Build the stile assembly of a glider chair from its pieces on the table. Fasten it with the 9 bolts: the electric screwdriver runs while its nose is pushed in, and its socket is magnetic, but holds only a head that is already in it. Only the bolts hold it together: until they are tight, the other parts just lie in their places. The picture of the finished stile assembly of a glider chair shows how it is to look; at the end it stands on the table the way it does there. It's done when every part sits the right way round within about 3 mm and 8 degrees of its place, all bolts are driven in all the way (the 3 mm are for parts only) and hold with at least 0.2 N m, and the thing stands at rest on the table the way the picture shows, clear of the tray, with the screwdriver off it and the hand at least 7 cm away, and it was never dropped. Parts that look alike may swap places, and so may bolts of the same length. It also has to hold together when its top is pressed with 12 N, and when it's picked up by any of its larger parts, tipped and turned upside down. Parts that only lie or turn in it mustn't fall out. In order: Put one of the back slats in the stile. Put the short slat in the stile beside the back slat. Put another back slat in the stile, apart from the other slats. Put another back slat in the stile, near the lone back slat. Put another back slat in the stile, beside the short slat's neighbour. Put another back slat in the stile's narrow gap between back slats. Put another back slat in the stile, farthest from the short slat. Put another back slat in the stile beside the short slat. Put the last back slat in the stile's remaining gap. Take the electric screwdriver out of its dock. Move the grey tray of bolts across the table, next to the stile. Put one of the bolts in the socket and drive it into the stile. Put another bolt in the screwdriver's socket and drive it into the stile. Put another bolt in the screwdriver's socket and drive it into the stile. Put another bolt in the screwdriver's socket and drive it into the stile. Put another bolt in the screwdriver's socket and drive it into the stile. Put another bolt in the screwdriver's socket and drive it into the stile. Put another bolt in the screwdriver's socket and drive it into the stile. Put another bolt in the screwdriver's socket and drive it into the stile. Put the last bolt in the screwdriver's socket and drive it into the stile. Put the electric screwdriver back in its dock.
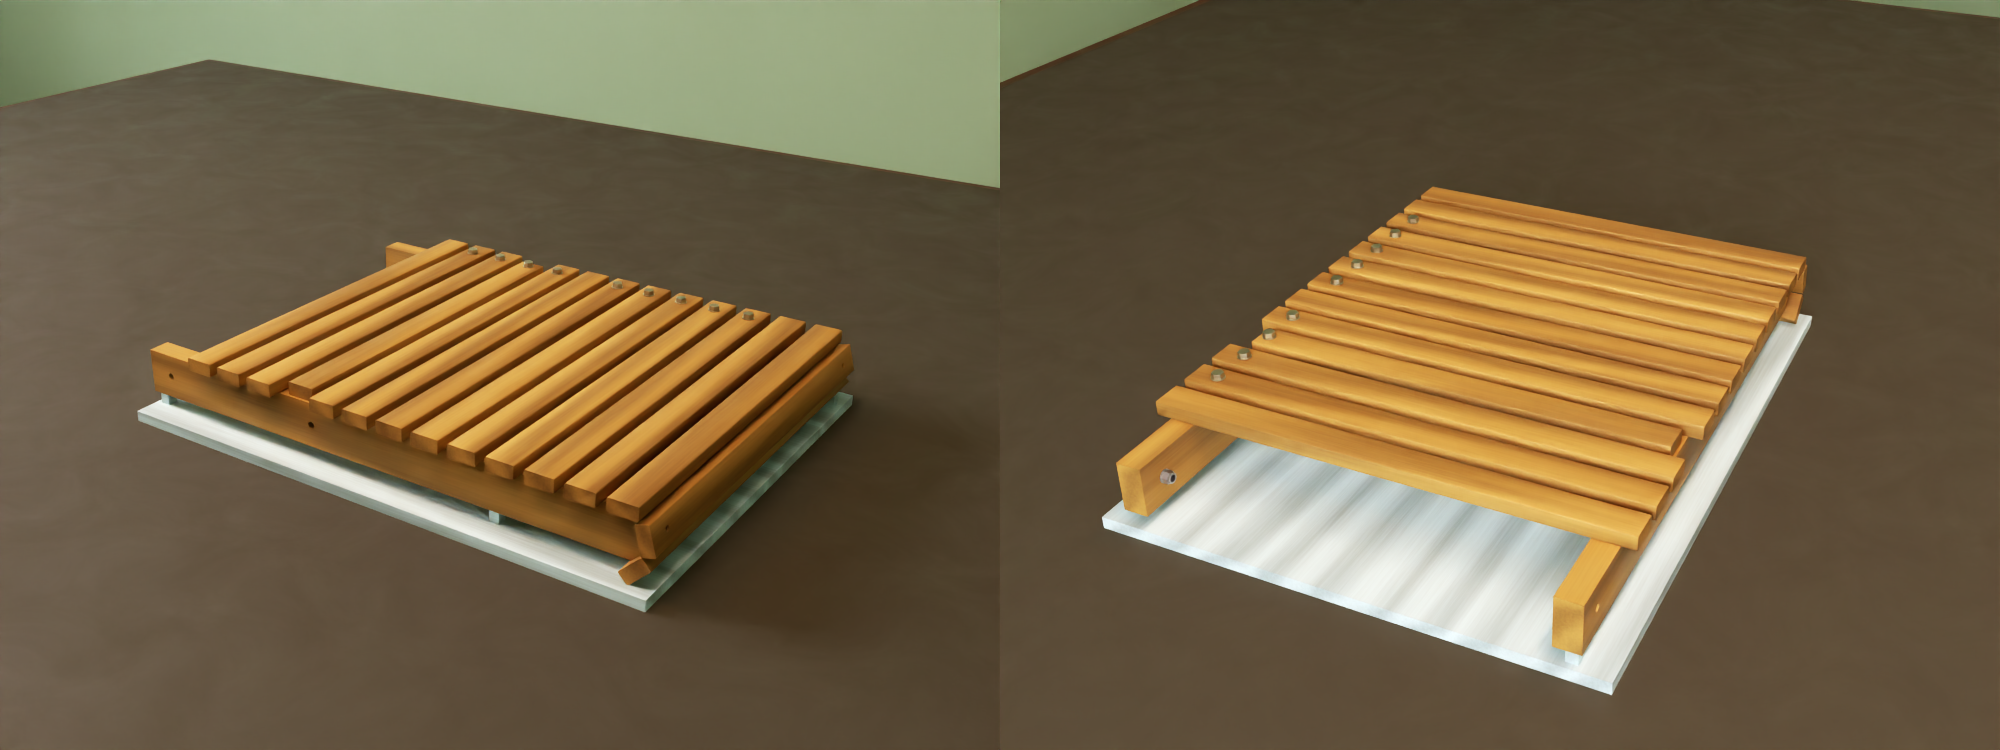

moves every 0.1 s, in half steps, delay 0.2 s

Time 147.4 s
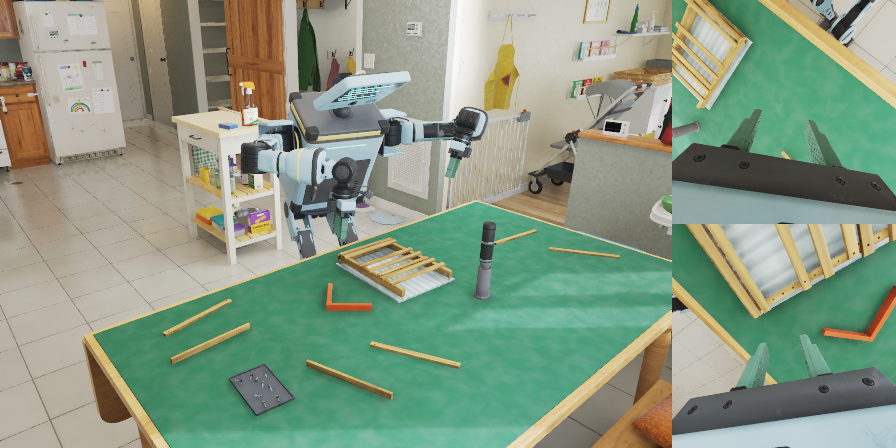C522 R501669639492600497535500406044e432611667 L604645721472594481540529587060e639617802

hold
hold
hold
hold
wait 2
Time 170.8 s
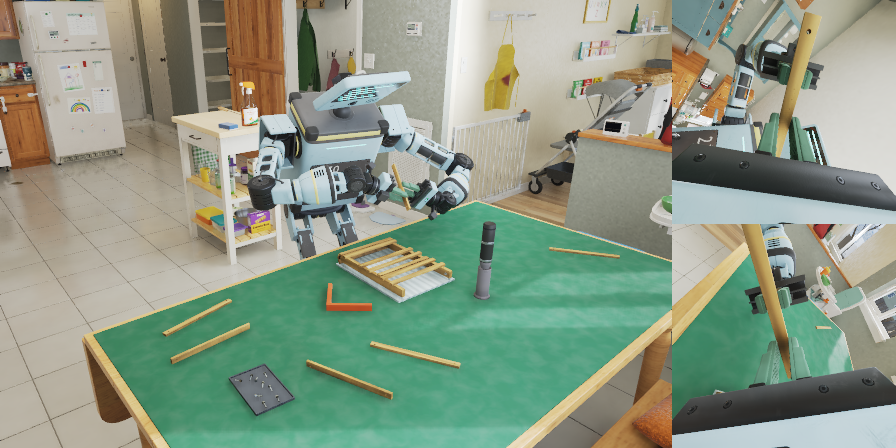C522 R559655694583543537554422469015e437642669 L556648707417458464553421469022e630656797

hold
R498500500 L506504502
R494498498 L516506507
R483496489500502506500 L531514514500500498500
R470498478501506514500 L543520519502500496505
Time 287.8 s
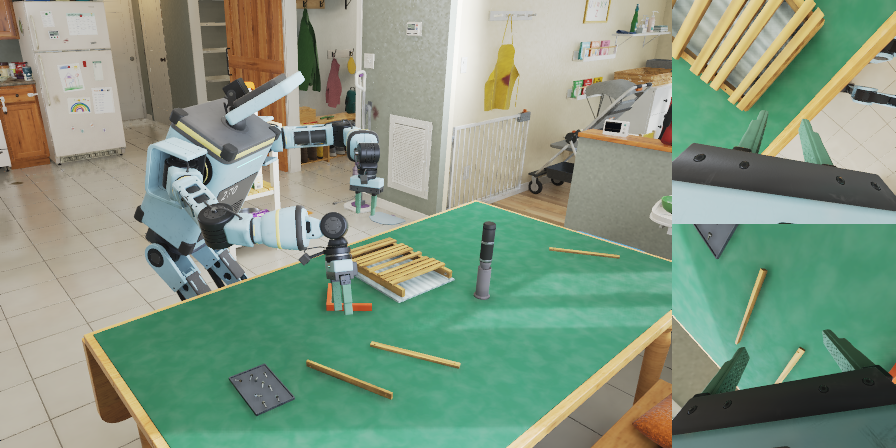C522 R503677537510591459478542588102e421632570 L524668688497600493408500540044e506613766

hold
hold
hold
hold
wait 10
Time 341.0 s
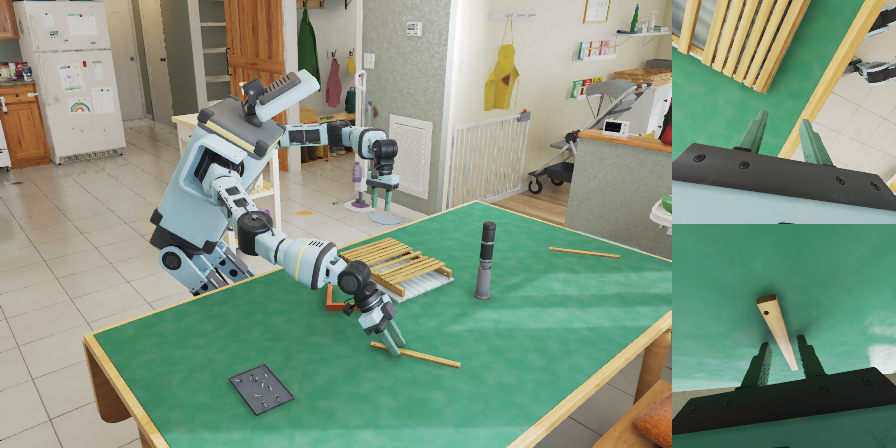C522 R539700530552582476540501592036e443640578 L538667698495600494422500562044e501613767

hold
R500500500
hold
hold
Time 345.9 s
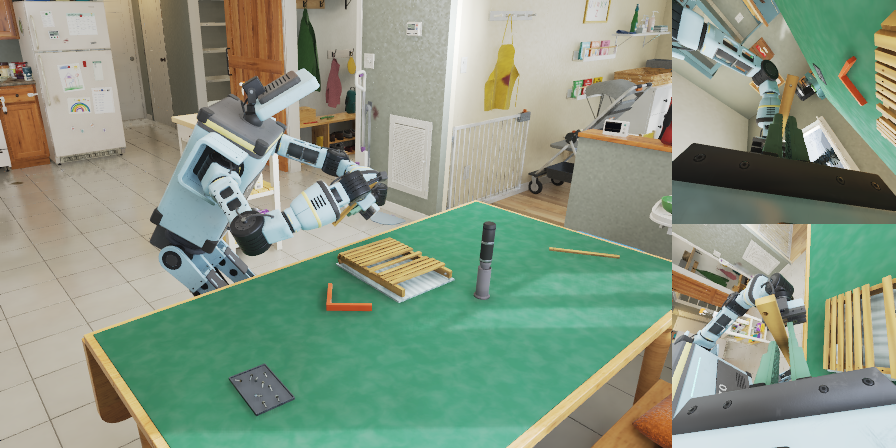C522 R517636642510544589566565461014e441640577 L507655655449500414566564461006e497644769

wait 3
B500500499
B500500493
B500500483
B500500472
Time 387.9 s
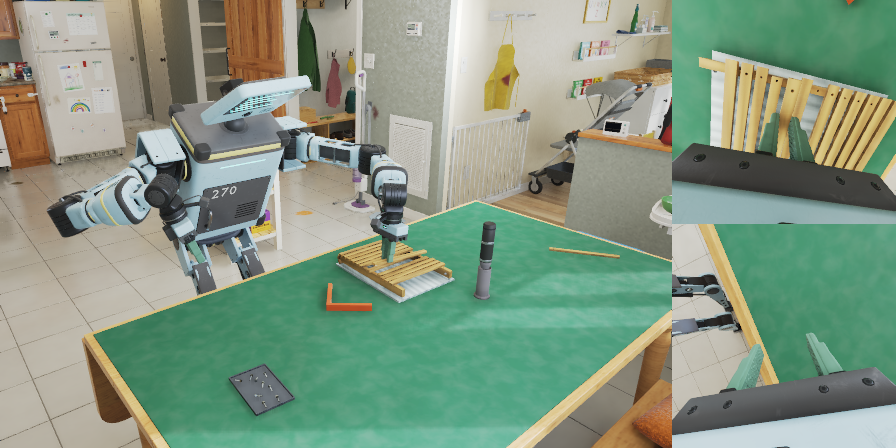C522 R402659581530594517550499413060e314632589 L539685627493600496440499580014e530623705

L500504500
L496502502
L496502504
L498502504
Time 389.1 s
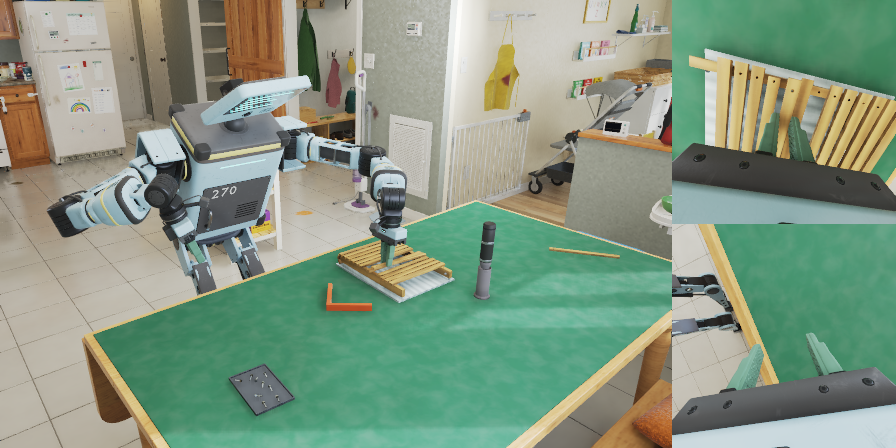C522 R402659581530594517550499413060e314632589 L538688627494600495440500580014e530625706

hold
L498502500
L498502504
L496502504
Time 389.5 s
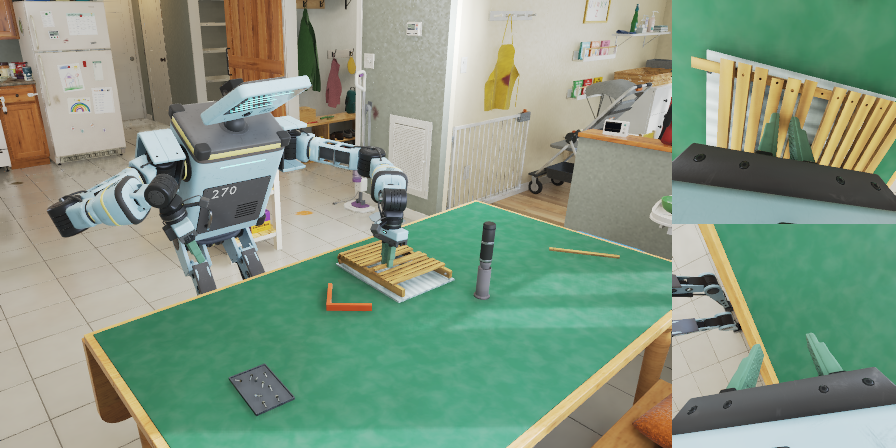C522 R402659581530594517550499413060e314632589 L538689626493600495440500580014e530625705

L496502504
hold
L498502502
L500502500
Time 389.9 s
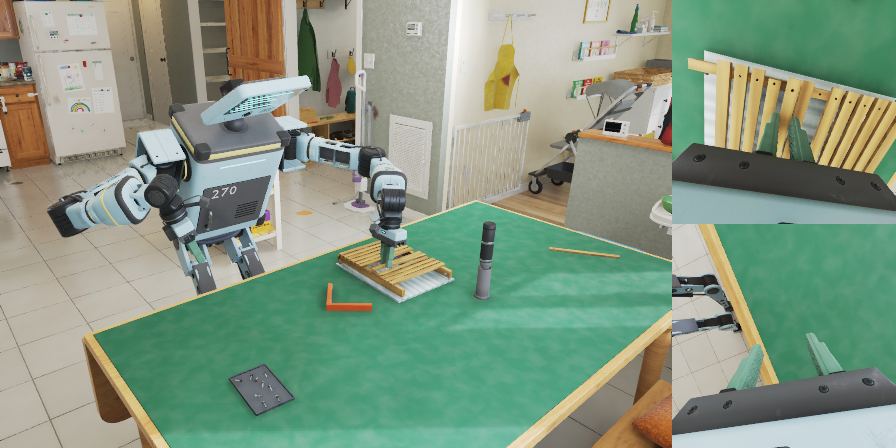C522 R402659581530594517550499413060e314632589 L538689627493600495441500580014e530625705

L500502498
L502502496
L502502496
L502502496
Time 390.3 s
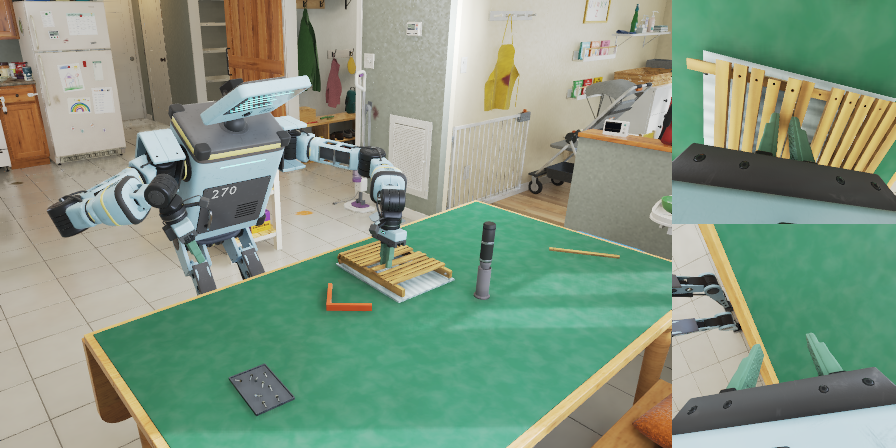C522 R402659581530594517550499413060e314632589 L538689627493600495440500580014e530625705

L500502498
L498502500
L498502502
L496502502
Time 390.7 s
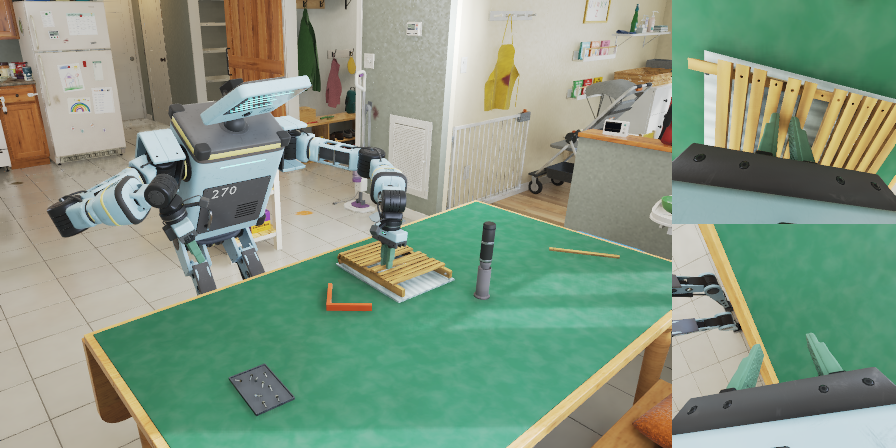C522 R402659581530594517550499413060e314632589 L538690626493600495440500580014e530626704

hold
hold
hold
hold
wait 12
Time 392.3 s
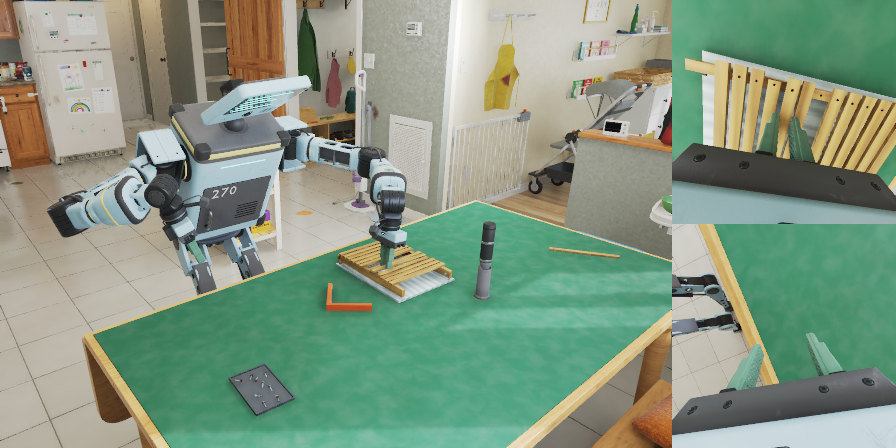C522 R402659581530594517550499413060e314632589 L538690627494600495441500580014e530626705

hold
hold
L500500498
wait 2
L498500500500500500514
L498500500500500500505
hold
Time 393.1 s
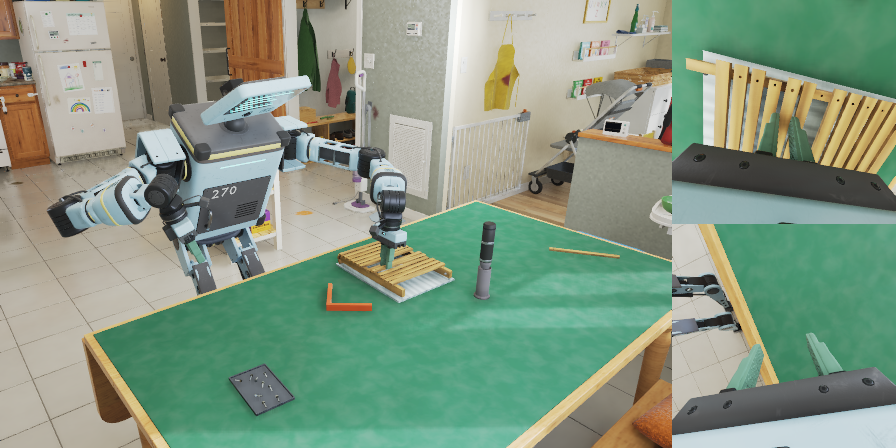C522 R402659581530594517550499413060e314632589 L538690626494600495440500580014e530626704

L502500500
hold
hold
L500498500
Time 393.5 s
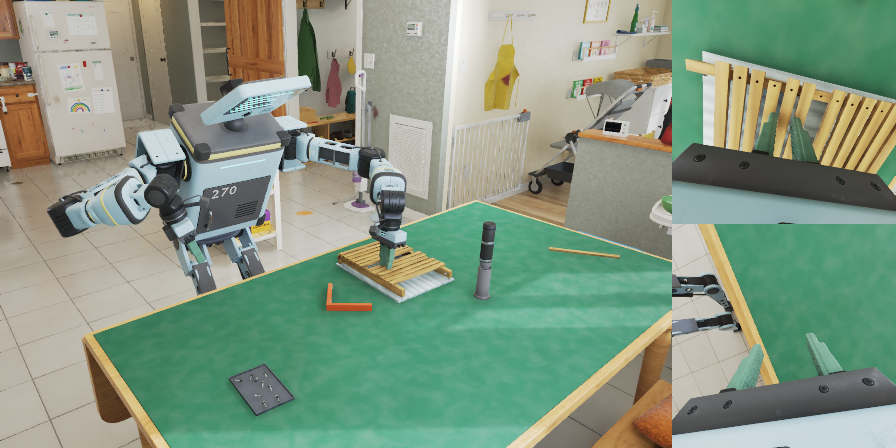C522 R402659581530594517550499413060e314632589 L538690626494600495440500580019e530626704

L500496500
L500488500500500500503
L500478500
L500460498500500500508
L500444500
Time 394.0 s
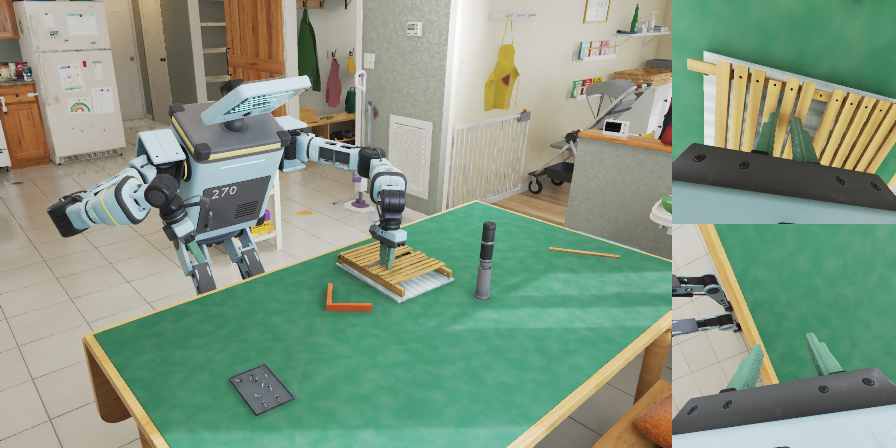C522 R402659581530594517550499413060e314632589 L538689626493600495440500580022e530625705

L500432500500500500510
L500430498
L500440498500500500503
L498458500
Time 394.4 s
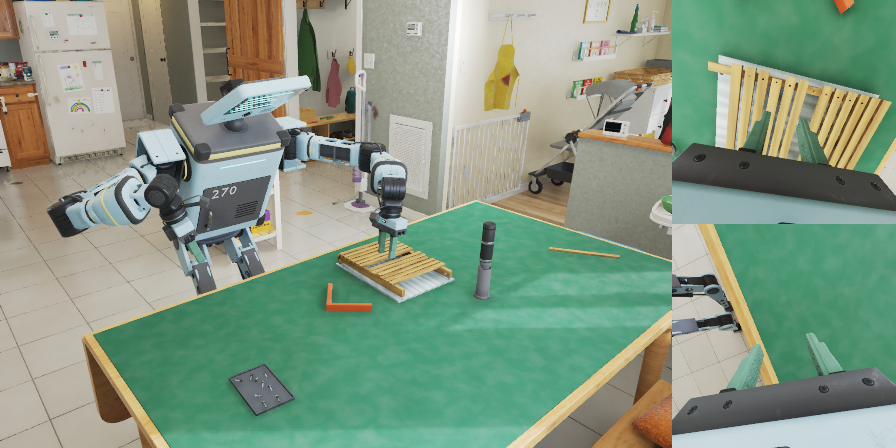C522 R402659581530594517550499413060e314632589 L538676626494600495440500580040e530619705

L498476500
L500492500
hold
hold
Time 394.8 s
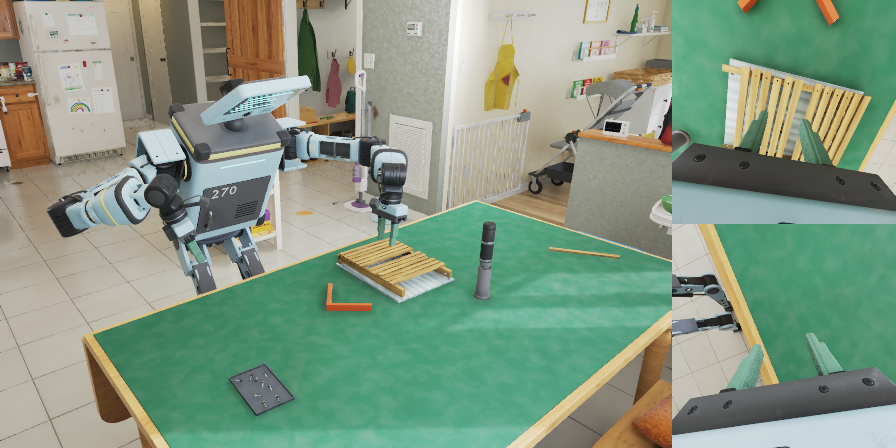C522 R402659581530594517550499413060e314632589 L537668626494600495440500580043e530616705

L500500500
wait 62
B500501499
B499504496
B499510492
B498516486
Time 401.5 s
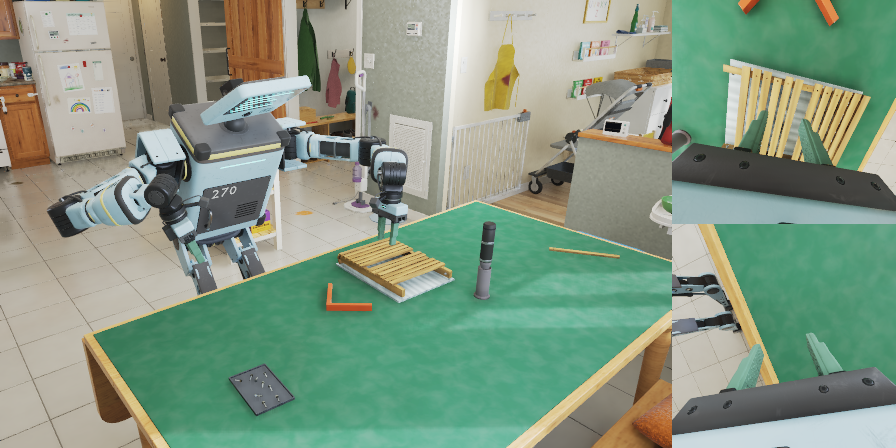C522 R402659581530594517550499413060e314632589 L537668626494600495440500580043e530616705

B497522482
B496527478
B496531474
B496533472
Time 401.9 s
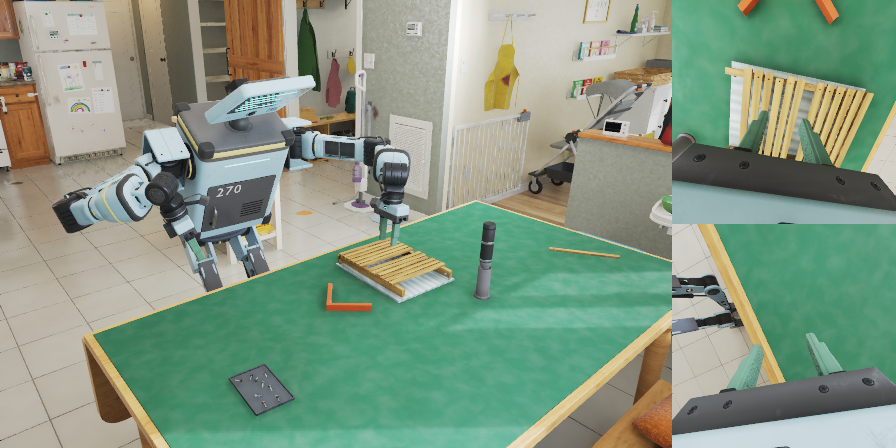C522 R401659586531594515546499411060e314632597 L539668625493600496444500583043e534616704

B496535470
B496536470
B496535470
B496534471
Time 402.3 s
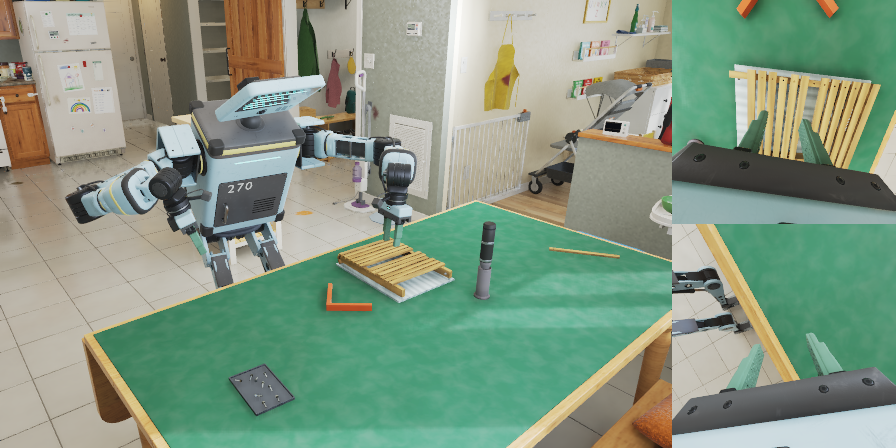C522 R401659598532594512537499407060e315632619 L542668623493600496452500588043e546616702

B496532473
B497528476
B497524479
B498519484
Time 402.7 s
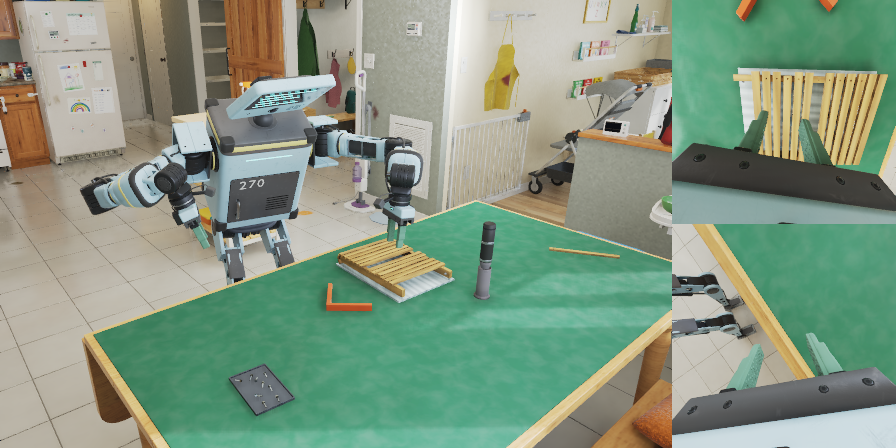C522 R402659607533594509529499404060e318632635 L544668621493600497460500592043e554616699

B498513489
B499507494
B499503497
B498505495
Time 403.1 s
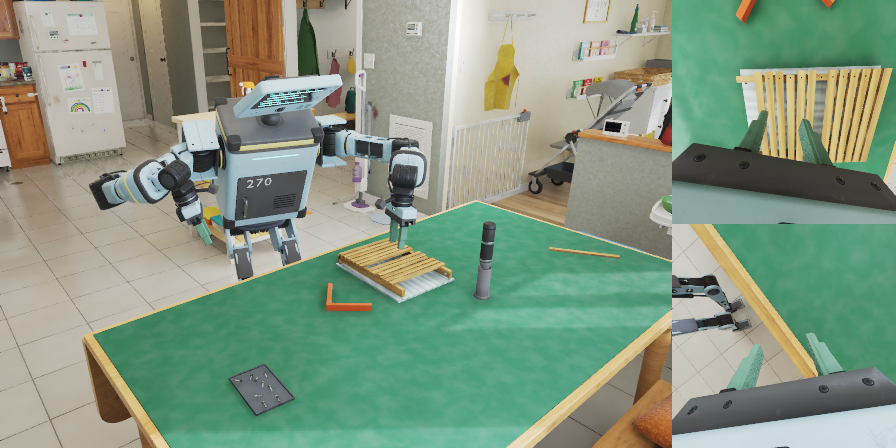C522 R402659611533594508526499403060e320632642 L545668620492600497463500593043e558616698

B496511491
B493517485
B491523480
B490528477
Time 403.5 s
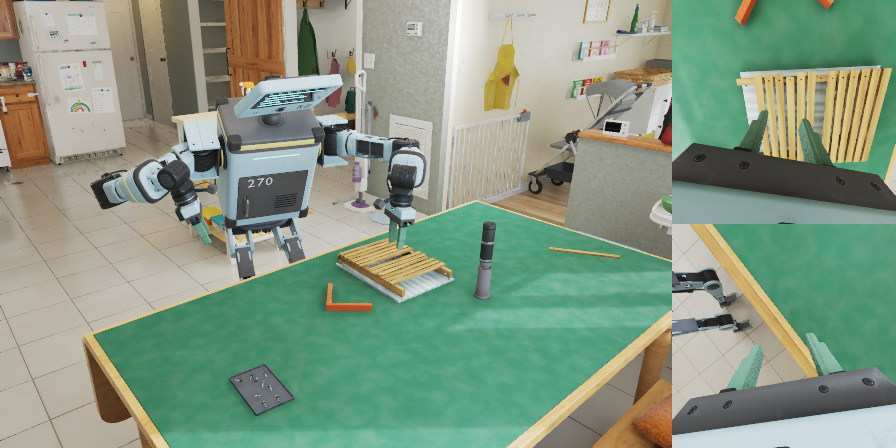C522 R402659615534594507523500403060e320632648 L544668620493600497466500594043e560616697

B488531474
B487534471
B487536469
B487536469
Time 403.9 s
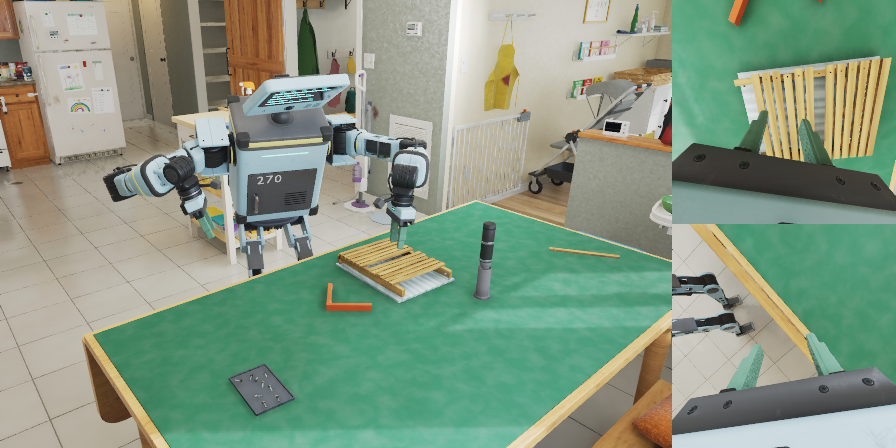C522 R402659625534594505517499401060e322632661 L545668620492600498472500596043e565616697

B487535470
B488534471
B489531473
B490527477
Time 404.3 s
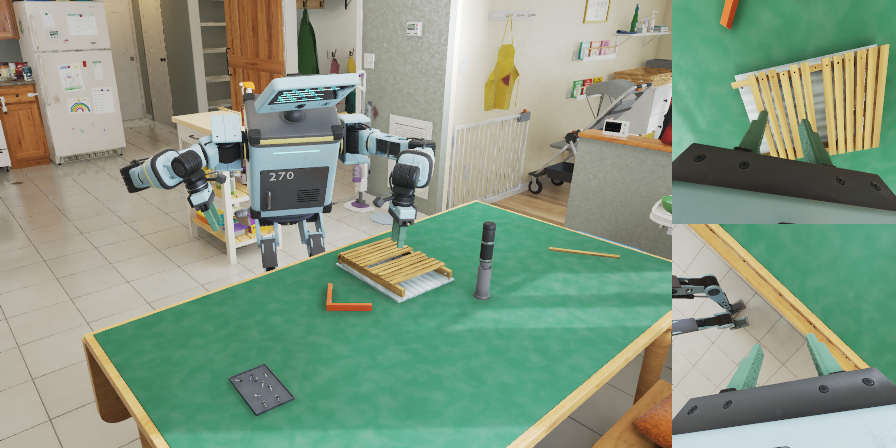C522 R404659639534594502507499400060e328632682 L545668621492600498481500598043e572616696

B491522481
B493517485
B496511490
B498505495
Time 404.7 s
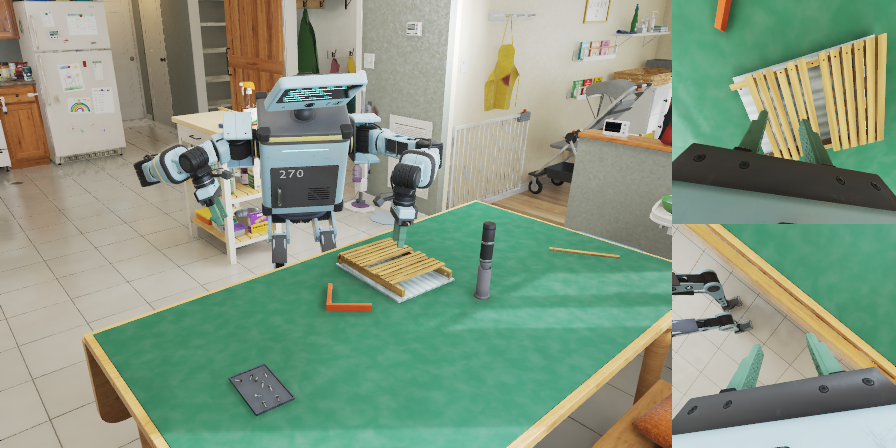C522 R406659650534594499500499400060e334632701 L546668622492600499488500599043e579616694

B498503496
B494508492
B489515486
B484522479
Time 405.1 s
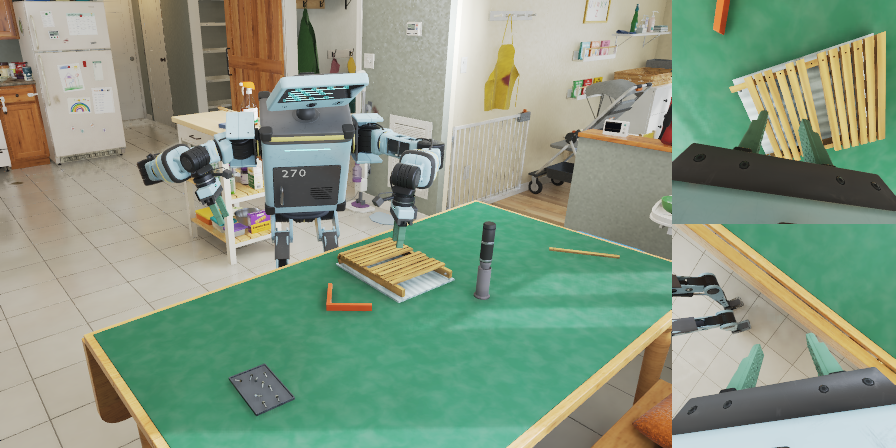C522 R406660652534594499499500400060e335632703 L545668622492600499489500599043e579616694

B480527473
B477532469
B475534467
B475536465
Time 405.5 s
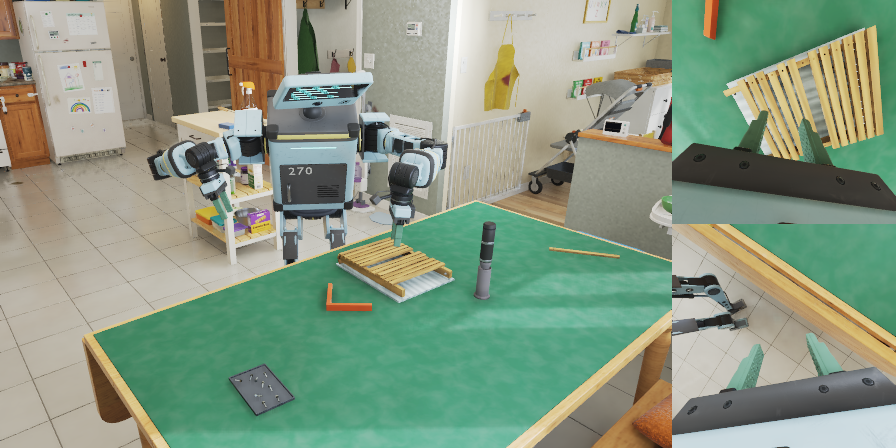C522 R407659667534594496491499400060e340632724 L544668626492600500497500600043e583616695

B475535465
B476533467
B478530470
B482526475
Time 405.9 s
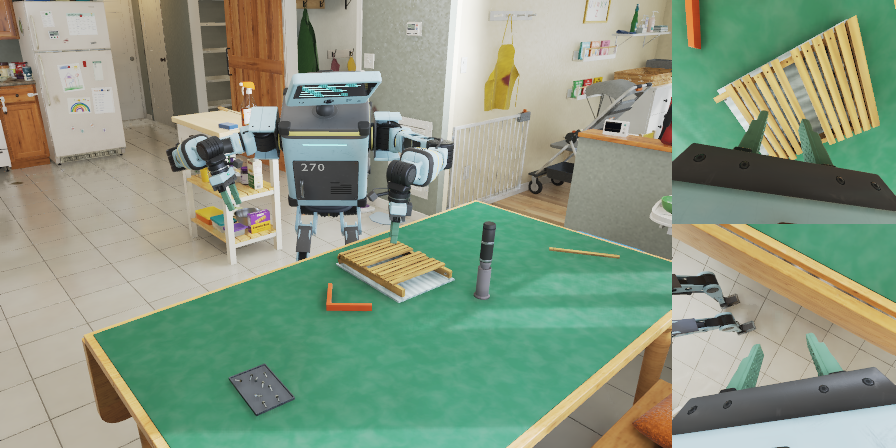C522 R411659686534594493481499402060e350632750 L543668631492600501508500600043e589616695

B486520480
B490514486
B495507493
hold
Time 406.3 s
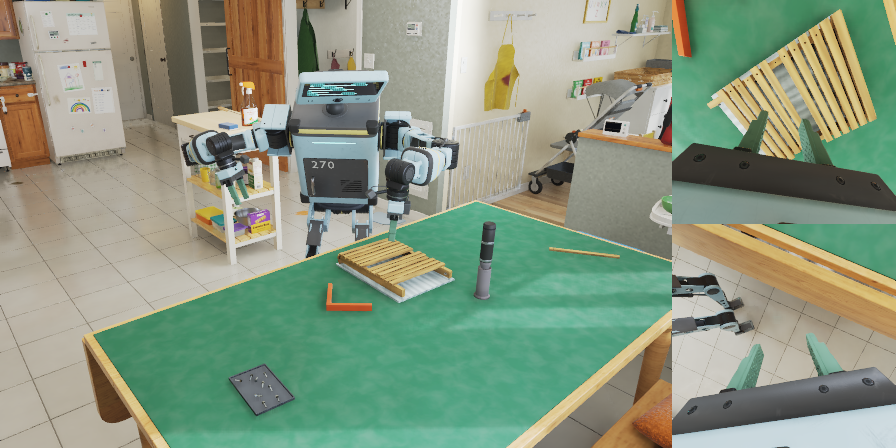C522 R414659698533594490474499403060e357632765 L542668634492600501514500599043e592616695

hold
hold
hold
hold
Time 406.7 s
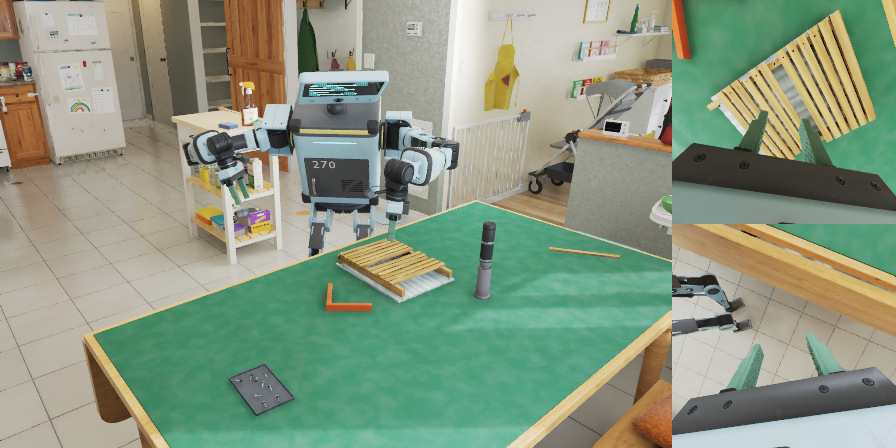C522 R414659698533594491474499403060e358632766 L542668634492600501514500599043e592616695

hold
hold
hold
hold
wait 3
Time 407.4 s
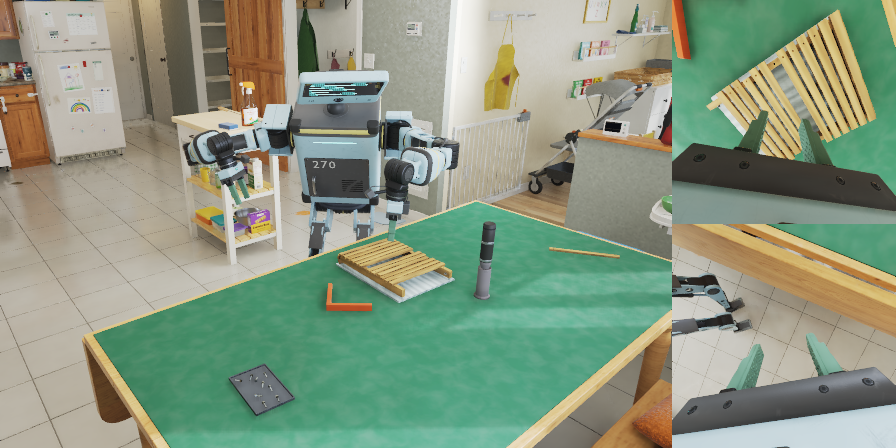C522 R414659698533594491474499403060e358632766 L542668634492600501514500599043e592616695

hold
L504500502500498500504
L512502505500492500500
L527504512500482498500
L549506522498468498500
L568508531498454498504
L583510540498444498500
